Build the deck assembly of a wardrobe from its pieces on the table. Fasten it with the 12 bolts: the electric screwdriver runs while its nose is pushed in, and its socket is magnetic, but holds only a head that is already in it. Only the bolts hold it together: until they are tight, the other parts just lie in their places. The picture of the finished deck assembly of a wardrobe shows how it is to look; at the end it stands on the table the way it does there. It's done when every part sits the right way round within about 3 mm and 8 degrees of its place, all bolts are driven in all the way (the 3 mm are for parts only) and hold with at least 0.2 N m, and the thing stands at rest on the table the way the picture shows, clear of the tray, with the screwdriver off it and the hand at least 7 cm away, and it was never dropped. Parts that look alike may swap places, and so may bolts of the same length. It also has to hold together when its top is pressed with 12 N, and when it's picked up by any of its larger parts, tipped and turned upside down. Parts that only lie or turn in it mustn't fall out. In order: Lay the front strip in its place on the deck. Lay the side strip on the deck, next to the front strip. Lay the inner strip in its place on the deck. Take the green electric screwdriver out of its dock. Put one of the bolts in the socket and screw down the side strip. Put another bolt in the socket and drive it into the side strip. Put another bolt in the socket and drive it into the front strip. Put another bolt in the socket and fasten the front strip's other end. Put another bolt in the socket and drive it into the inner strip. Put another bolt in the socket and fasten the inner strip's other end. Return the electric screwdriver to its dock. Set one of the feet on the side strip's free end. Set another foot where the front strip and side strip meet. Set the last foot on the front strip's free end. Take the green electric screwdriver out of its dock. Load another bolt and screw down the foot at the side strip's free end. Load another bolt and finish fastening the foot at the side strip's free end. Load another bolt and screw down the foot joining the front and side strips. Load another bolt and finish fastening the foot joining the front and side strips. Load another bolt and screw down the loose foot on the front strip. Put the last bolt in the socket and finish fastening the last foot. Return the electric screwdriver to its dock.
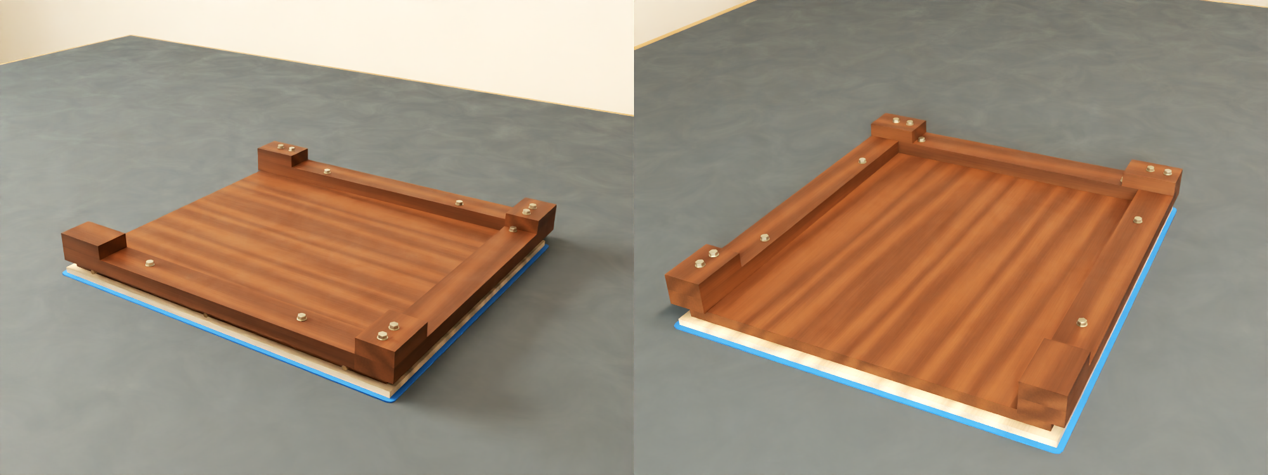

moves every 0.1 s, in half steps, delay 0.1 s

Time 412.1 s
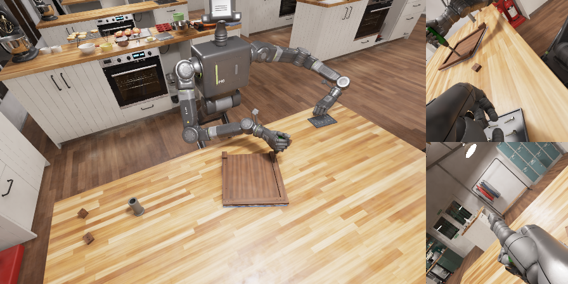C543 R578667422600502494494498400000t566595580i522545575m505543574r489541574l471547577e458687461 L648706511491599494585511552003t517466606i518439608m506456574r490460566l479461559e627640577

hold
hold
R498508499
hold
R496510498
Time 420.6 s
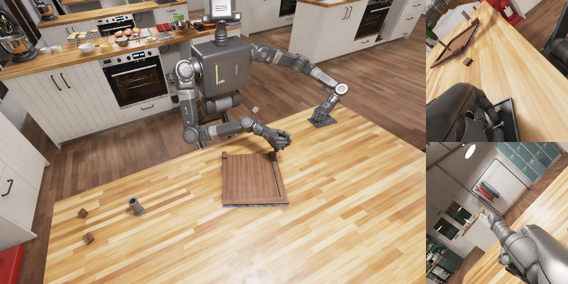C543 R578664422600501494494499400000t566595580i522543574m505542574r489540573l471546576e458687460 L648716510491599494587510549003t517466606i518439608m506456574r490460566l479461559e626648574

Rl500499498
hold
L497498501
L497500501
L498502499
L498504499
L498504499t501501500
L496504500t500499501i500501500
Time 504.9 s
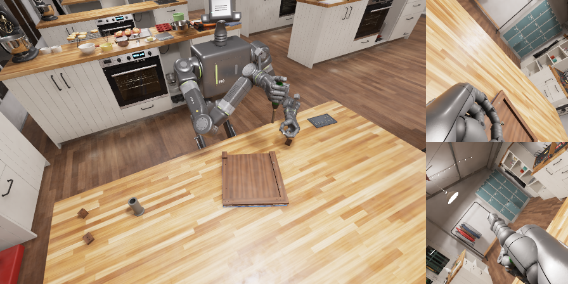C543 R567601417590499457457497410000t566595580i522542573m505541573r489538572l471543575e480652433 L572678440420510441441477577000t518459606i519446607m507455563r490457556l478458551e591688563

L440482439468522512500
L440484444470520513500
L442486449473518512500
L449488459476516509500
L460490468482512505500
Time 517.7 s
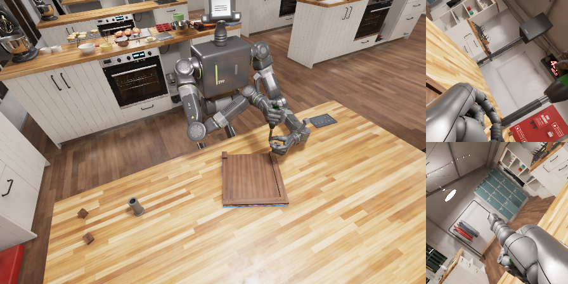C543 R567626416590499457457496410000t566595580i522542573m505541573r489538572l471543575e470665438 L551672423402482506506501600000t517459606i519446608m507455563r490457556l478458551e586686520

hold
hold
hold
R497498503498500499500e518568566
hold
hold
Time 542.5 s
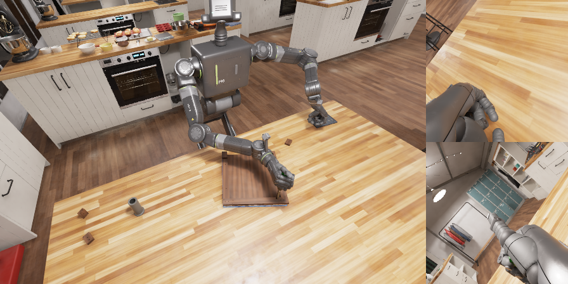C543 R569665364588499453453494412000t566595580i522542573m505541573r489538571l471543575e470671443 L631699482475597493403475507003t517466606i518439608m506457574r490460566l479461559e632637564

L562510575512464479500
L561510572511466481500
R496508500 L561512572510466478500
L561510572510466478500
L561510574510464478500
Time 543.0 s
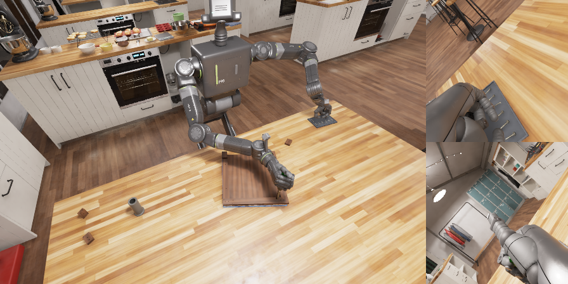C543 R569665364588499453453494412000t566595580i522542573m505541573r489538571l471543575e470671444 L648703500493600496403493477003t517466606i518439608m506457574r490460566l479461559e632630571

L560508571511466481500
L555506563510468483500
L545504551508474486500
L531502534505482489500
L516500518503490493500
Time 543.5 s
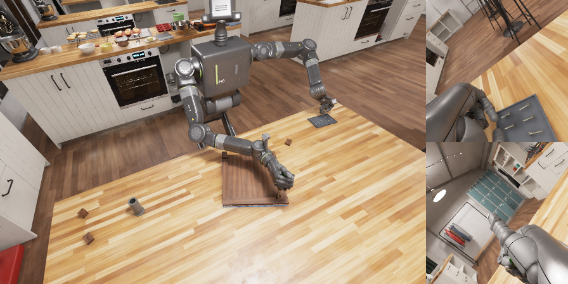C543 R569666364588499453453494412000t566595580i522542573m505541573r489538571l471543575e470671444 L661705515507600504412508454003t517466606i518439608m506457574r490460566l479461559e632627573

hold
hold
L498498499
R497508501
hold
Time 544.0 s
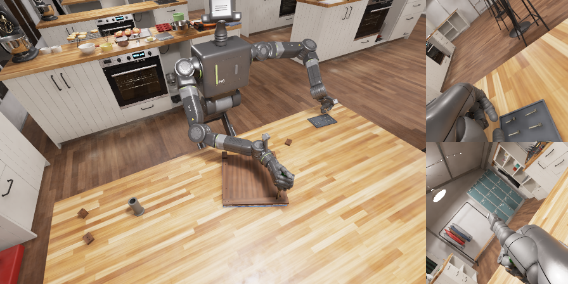C543 R569666364588499453453494412000t566595580i522542573m505541573r489538571l471543575e470671444 L663705517510599505413511451003t517466606i518439608m506457574r490460566l479461559e632627574

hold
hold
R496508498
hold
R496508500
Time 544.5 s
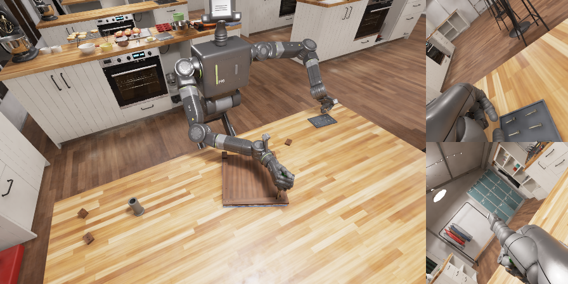C543 R569666364588499453453494412000t566595580i522542573m505541573r489538571l471543575e470671444 L663705517509599505413511451003t517466606i518439608m506457574r490460566l479461559e632627574

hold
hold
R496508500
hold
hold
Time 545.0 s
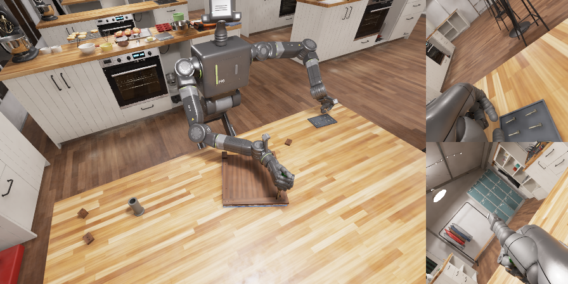C543 R569666364588499453453494412000t566595580i522542573m505541573r489538571l471543575e470672444 L663705517509599505413511451003t517466606i518439608m506457574r490460566l479461559e631627574

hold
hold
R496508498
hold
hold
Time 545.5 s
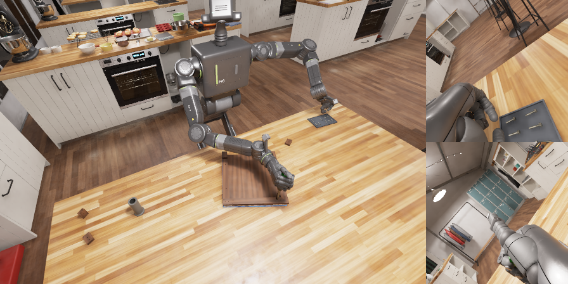C543 R569666364588499453453494412000t566595580i522542573m505541573r489538571l471543574e471672444 L663705517509599505413511451003t517466606i518439608m506457574r490460566l479461559e631627574

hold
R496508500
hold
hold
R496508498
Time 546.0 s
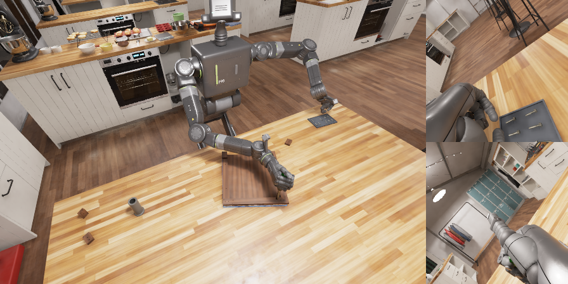C543 R569666364588499453453494412000t566595580i522542573m505541573r489538571l471543575e471672444 L663705517509599505413511451003t517466606i518439608m506457574r490460566l479461559e631627574

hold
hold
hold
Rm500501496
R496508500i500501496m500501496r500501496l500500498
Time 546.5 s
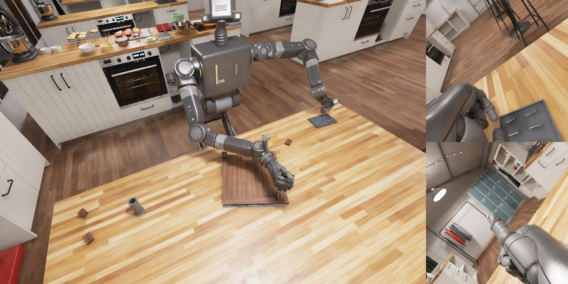C543 R569666364589499454454494412000t566595580i522542573m505541573r489538571l471543574e471671444 L663705517509599505413511451003t517466606i518439608m506457574r490460566l479461559e631627574

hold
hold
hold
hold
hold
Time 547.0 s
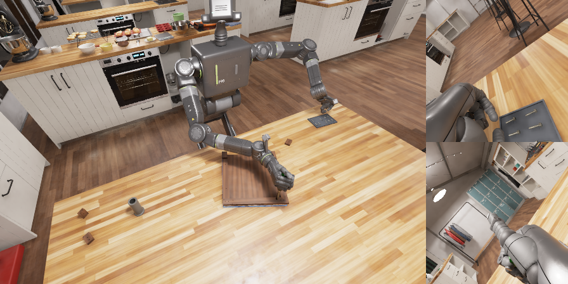C543 R569666364588499453453494412000t566595580i522542573m505540572r489538571l472543574e471672444 L663705517509599505413511451003t517466606i518439608m506457574r490460566l479461559e631627574

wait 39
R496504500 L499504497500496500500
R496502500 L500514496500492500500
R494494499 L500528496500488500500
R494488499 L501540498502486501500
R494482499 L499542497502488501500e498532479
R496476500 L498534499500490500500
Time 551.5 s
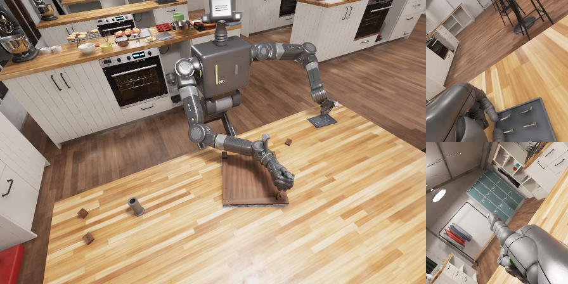C543 R569666364588499453453495412000t566595580i522542573m505540572r489538571l472543574e470672444 L663710516509599506417511445003t517466606i518439608m506457574r490460566l479461559e631633571

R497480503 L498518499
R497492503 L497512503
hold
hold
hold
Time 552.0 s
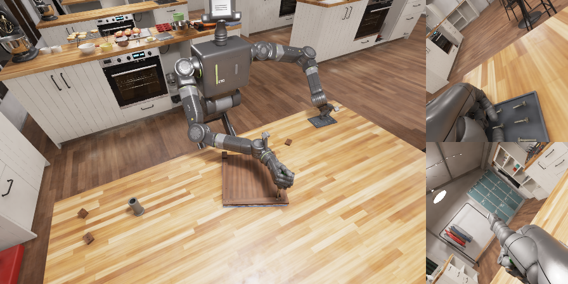C543 R569663364588498453453495412000t566595580i522542573m505540572r489538571l472543574e470671443 L663715516508599506419510442003t517466606i518439608m506457574r490460566l479461559e631636569

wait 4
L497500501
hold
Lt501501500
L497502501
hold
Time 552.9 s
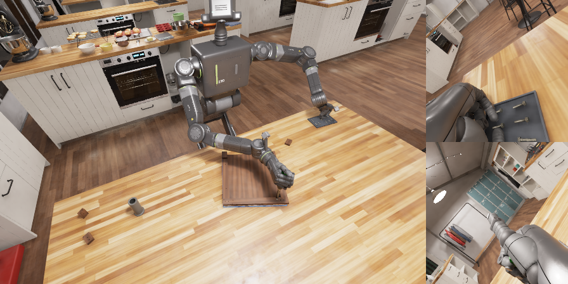C543 R569663364588498453453495412000t566595580i522542573m505540572r489538571l472543574e470671443 L663716516508599506419510442003t517466606i518439608m506457574r490460566l479461559e631636569

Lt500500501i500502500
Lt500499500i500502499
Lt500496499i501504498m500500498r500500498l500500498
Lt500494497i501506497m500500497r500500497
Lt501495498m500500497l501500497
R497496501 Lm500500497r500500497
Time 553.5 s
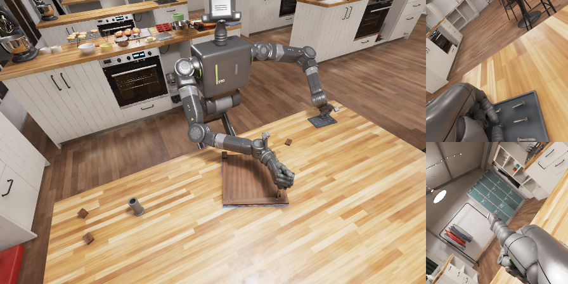C543 R569663364588498453453495412000t566595580i522542573m505540572r489538571l472543574e470671443 L663716516508599506419510442000t518462605i519443606m506457572r490460564l479461558e631636569

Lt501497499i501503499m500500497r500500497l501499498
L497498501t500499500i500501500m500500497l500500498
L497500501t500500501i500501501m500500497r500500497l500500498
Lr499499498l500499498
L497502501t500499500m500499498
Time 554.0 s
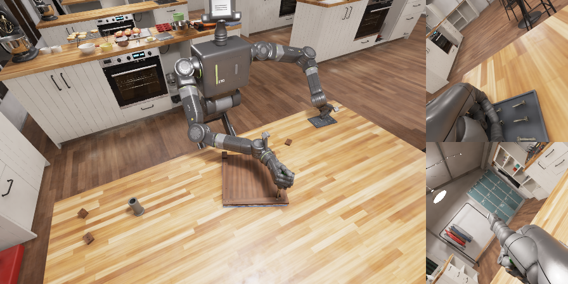C543 R569663364588498453453495412000t566595580i522542573m505540572r489538571l472543574e470671443 L663716516508599506419511442000t518460604i519446606m506457568r491460560l479460555e631637569

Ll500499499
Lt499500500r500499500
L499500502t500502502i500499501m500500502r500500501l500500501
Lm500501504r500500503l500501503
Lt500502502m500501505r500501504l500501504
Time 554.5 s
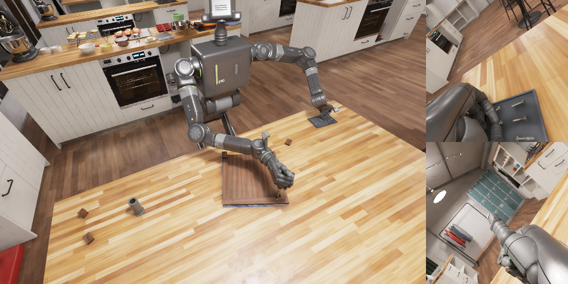C543 R569663364588498453453495412000t566595580i522542573m505540572r489538571l472543574e470671443 L663716516508599506419510442000t518460605i519446607m506456566r490459559l479459553e631637569

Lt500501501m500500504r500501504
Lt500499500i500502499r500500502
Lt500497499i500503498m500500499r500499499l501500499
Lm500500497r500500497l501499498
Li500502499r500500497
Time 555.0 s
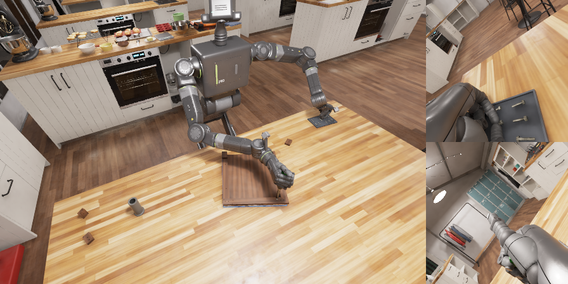C543 R569663364588498453453495412000t566595580i522542573m505540572r489538571l472543574e470671443 L663716516508599506419510442000t518460605i519446607m506456571r490459563l478460557e631637569

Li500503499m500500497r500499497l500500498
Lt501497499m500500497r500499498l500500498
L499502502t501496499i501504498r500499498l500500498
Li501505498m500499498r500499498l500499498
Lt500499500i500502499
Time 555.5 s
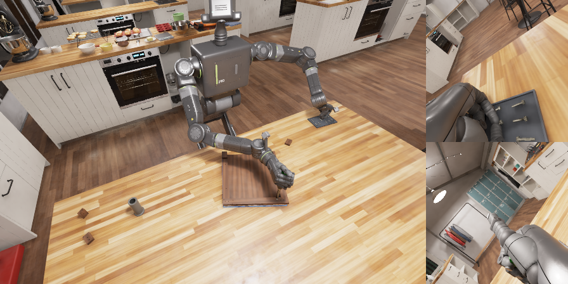C543 R569663364588498453453495412000t566595580i522542573m505540572r489538571l472543574e470671443 L663717516508599506419510442000t518459604i519446607m506456566r490458559l479459554e631637569

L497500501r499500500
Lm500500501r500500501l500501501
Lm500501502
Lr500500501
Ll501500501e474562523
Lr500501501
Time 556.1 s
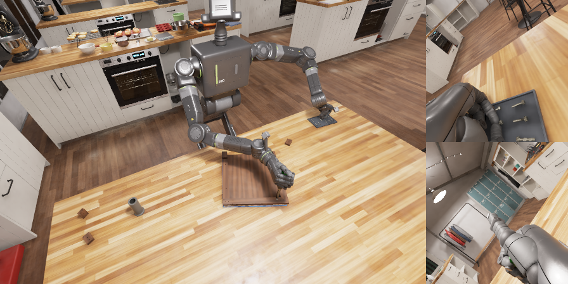C543 R569663364588498453453495412000t566595580i522542573m505540572r489538571l472543574e470671443 L664717516508599506419510442000t518459604i519446607m506456567r490458559l478460554e631637569

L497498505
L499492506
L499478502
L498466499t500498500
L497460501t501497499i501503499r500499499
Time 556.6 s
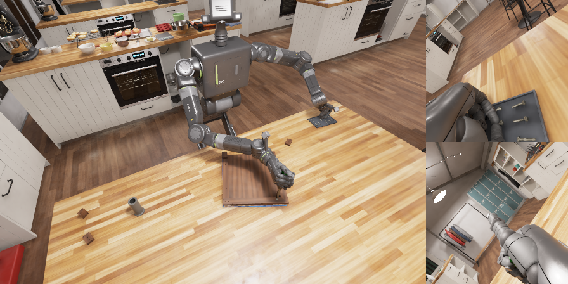C543 R569663364588498453453495412000t566595580i522542573m505540572r489538571l472543574e470671443 L663716516508599506419510442000t518460605i519446607m506456567r490459560l479460554e628644572

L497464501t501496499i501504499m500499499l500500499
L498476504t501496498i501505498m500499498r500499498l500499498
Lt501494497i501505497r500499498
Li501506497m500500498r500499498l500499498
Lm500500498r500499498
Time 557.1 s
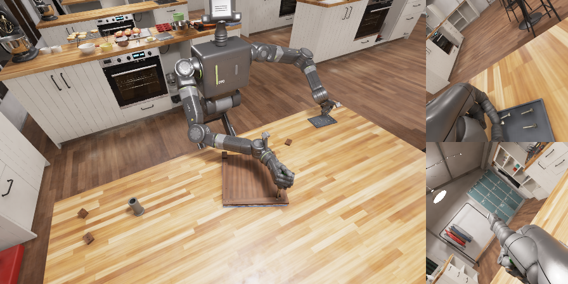C543 R569663364588498453453495412000t566595580i522542573m505540572r489538571l472543574e470671443 L663709516508599506419510442000t518459606i519447607m506455565r490458558l479459553e629640573

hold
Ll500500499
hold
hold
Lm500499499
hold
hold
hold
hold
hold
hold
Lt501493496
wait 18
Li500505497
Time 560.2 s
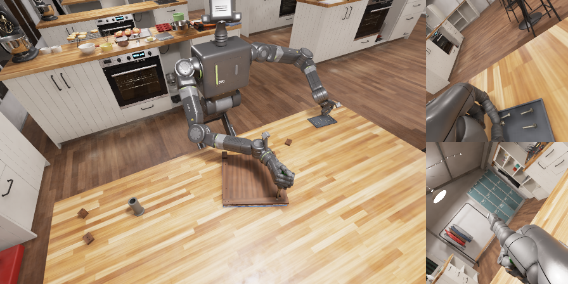C543 R569663364588498453453495412000t566595580i522542573m505540572r489538571l472543574e470671443 L663709516508599506419510442000t518459606i520447608m506454562r490457556l478458551e629640573

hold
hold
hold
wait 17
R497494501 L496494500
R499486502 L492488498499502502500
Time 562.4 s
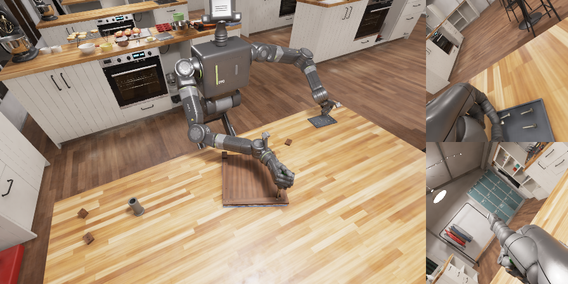C543 R569663364588498453453495412000t566595580i522542573m505540572r489538571l472543574e470671443 L663709516508599506419510442000t518459606i519447608m506455562r490457556l478458551e629640573

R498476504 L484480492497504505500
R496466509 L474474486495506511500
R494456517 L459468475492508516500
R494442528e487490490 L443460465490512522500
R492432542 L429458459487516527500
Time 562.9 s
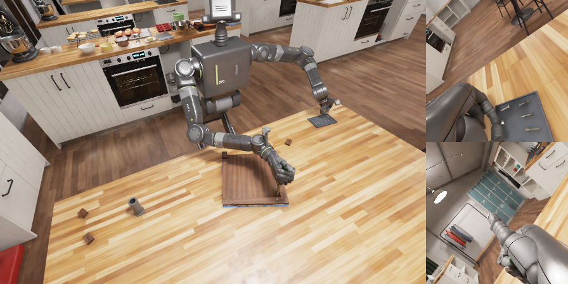C543 R569656366588498453453495412000t566595580i522542573m505540572r489538571l472543574e469671442 L657704512500600503416502445000t518459606i519447608m506455562r490457556l478458551e630637573

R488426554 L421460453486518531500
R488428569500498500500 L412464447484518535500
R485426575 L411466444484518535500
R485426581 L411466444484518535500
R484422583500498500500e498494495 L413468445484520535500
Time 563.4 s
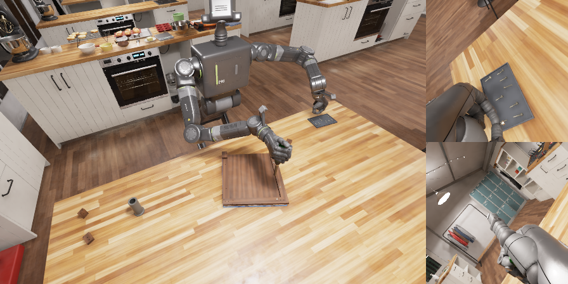C543 R566640380588498453453495412000t566595580i522542573m505540572r489538571l472543574e465670441 L637696500475596493412474459000t518459606i519447608m506455562r490457556l478458551e630636572

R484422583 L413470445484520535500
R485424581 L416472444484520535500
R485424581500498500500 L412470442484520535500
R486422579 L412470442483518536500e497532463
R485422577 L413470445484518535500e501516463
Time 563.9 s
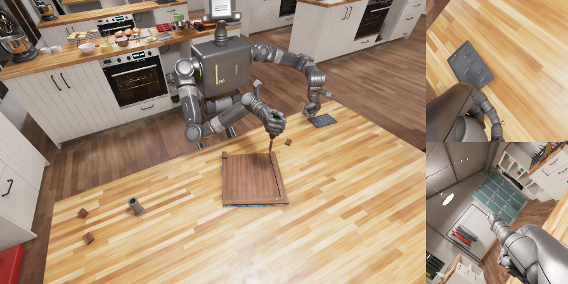C543 R563623400589498454454495411000t566595580i522542573m505540572r489538571l472543574e467669441 L616688486447584488419446478000t518459606i519447608m506455562r490457556l478458551e629645566

R484422578 L415472446482518534500
R484426578500498500500e547474493 L418472449481518531500
R487432576 L421476451480518530500
R490440566m501501495 L428478456475516526500
R492446556 L434478457470514522500
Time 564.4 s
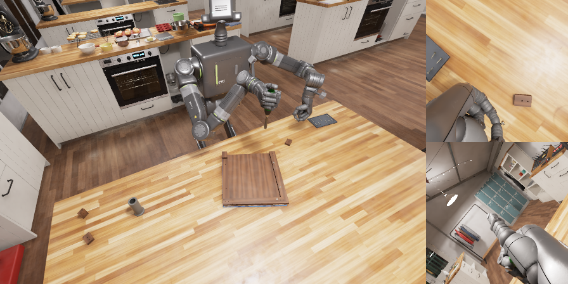C543 R560606418589498455455495411000t566595580i522542573m505540572r489538571l472543574e476665440 L596682474425565486434425499000t518459606i519447608m506455562r490457556l478458551e628651556

R492456542 L441482462466512517500
R493468530r500500496 L449486463463508514500
R494480517 L452490465462506511500
R496490509 L455490464459506508500i501505498
L454488466459506508500
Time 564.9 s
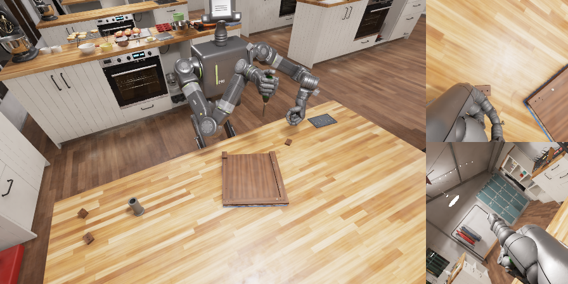C543 R559598426589498455455495411000t566595580i522542573m505540572r489537570l472542574e485660440 L583678464417550477445421527000t518459606i519447608m506455562r490457556l478458551e624658556

L456488467459506508500t501493495
L453490468458506509500
L454492466458506509500
L454492466458504509500
L457490465458504509500
